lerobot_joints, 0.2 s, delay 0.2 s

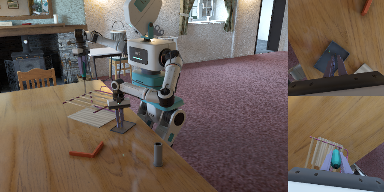R joints 115 57 -95 107 -72 101 -69, 416 -274 1037, 1 0 -100, -87 -50 0, 28. L joints 55 37 -70 112 -116 98 -43, 392 143 784, 0 0 -100, 93 -36 0, 12. Torso joints 329. Base. Camera 1086 1335 1477, -56 -76 -35, -80 60 -2
{"right_j1.pos": 115.5, "right_j2.pos": 57.2, "right_j3.pos": -95.3, "right_j4.pos": 107.5, "right_j5.pos": -72.1, "right_j6.pos": 101.1, "right_j7.pos": -68.6, "right_grip.pos": 22, "left_j1.pos": 55.4, "left_j2.pos": 37.3, "left_j3.pos": -70.2, "left_j4.pos": 112.5, "left_j5.pos": -116.2, "left_j6.pos": 97.7, "left_j7.pos": -42.7, "left_grip.pos": 9, "t1.pos": 328.7, "forward.pos": 0.0, "left.pos": 0.0, "turn_left.pos": 0.0}

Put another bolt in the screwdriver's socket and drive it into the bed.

{"right_j1.pos": 115.4, "right_j2.pos": 57.1, "right_j3.pos": -95.3, "right_j4.pos": 107.1, "right_j5.pos": -72.0, "right_j6.pos": 101.3, "right_j7.pos": -68.8, "right_grip.pos": 0, "left_j1.pos": 57.2, "left_j2.pos": 41.0, "left_j3.pos": -68.0, "left_j4.pos": 113.2, "left_j5.pos": -113.0, "left_j6.pos": 98.6, "left_j7.pos": -45.7, "left_grip.pos": 8, "t1.pos": 328.6, "forward.pos": -0.2, "left.pos": 0.1, "turn_left.pos": 0.0}
